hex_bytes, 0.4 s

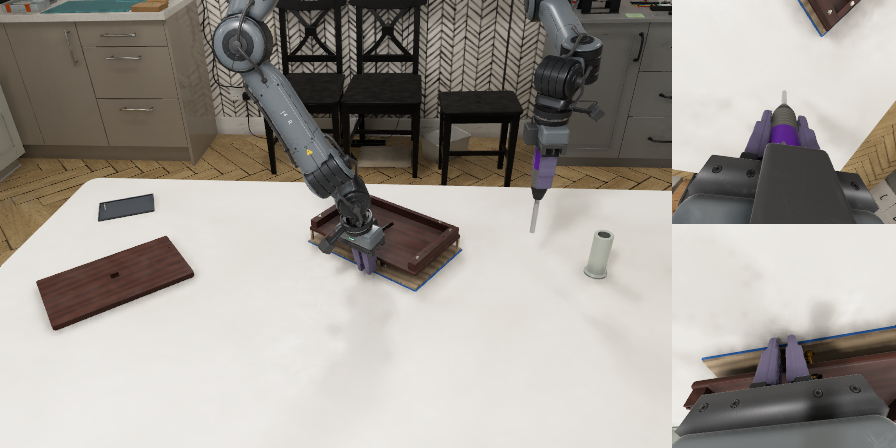R 33 794 1057, 14 97 17, -76 0 65, 12. L 390 580 1046, 0 100 0, 6 0 100, 35. Base. Camera 812, -3 54 84, 100 5 0

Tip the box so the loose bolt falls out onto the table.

800800800800800800DDE800800800800800800BBC800800800
